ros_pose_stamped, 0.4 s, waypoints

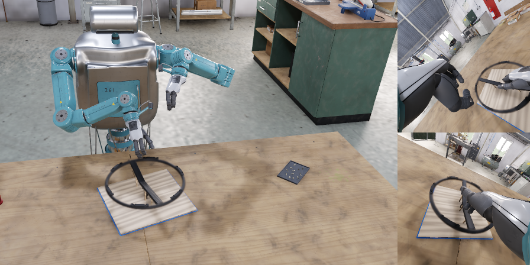R 521 69 132, 6 29 -96, 98 -19 1, 0, tips 64 95 80, 23 80 105, 4 84 111. L 549 172 331, 24 -9 -97, -91 33 -26, 11, tips 17 -29 107, 17 -66 107, 7 -43 74. Base. Camera 1930 -95 1093, -82 23 -52, 24 97 5
right_pose: {position: {x: 0.5213, y: 0.0690, z: 0.1324}, orientation: {x: -0.763, y: -0.628, z: -0.117, w: 0.093}}
right_gripper: {position: 0.0000}
right_thumb: {thumb_x: 0.0641, thumb_y: 0.0955, thumb_z: 0.0800}
right_index: {index_x: 0.0234, index_y: 0.0802, index_z: 0.1046}
right_middle: {middle_x: 0.0044, middle_y: 0.0843, middle_z: 0.1114}
left_pose: {position: {x: 0.5490, y: 0.1722, z: 0.3306}, orientation: {x: -0.567, y: 0.814, z: -0.108, w: 0.075}}
left_gripper: {position: 0.0106}
left_thumb: {thumb_x: 0.0174, thumb_y: -0.0288, thumb_z: 0.1065}
left_index: {index_x: 0.0174, index_y: -0.0655, index_z: 0.1074}
left_middle: {middle_x: 0.0066, middle_y: -0.0434, middle_z: 0.0737}
base: {forward: 0.0000, left: 0.0000, turn_left: 0.000}

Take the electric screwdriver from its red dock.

right_pose: {position: {x: 0.5322, y: 0.0765, z: 0.1376}, orientation: {x: -0.710, y: -0.675, z: -0.161, w: 0.120}}
right_thumb: {thumb_x: 0.0643, thumb_y: 0.0947, thumb_z: 0.0796}
right_index: {index_x: 0.0235, index_y: 0.0803, index_z: 0.1045}
right_middle: {middle_x: 0.0045, middle_y: 0.0845, middle_z: 0.1115}
left_pose: {position: {x: 0.5490, y: 0.1722, z: 0.3306}, orientation: {x: -0.570, y: 0.811, z: -0.111, w: 0.070}}
left_gripper: {position: 0.0101}
left_thumb: {thumb_x: 0.0174, thumb_y: -0.0292, thumb_z: 0.1069}
left_index: {index_x: 0.0174, index_y: -0.0649, index_z: 0.1073}
left_middle: {middle_x: 0.0066, middle_y: -0.0435, middle_z: 0.0738}
base: {forward: 0.0002, left: 0.0006, turn_left: 0.000}
